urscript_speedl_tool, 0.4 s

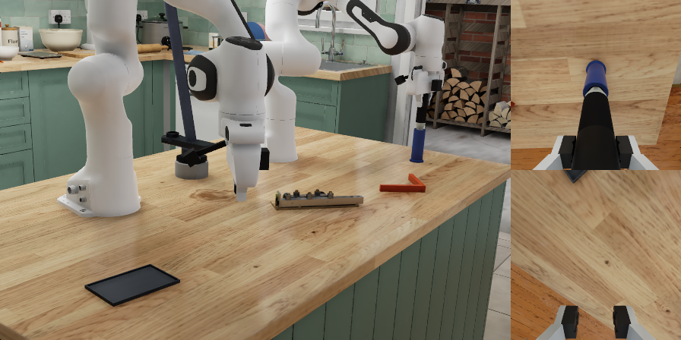R -17 364 1161, 0 100 0, -14 0 99, 30. L 576 331 2114, 0 100 -1, 65 1 76, 34. Camera 1295, 1 27 96, 100 -3 0

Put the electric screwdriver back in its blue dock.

speedl(in_tool([0.000, 0.000, 0.000, 0.00, 0.00, 0.00]), a=5) # right
rq_move(159) # right
speedl(in_tool([-0.001, 0.001, 0.017, 0.00, 0.00, 0.00]), a=5) # left
rq_move(254) # left
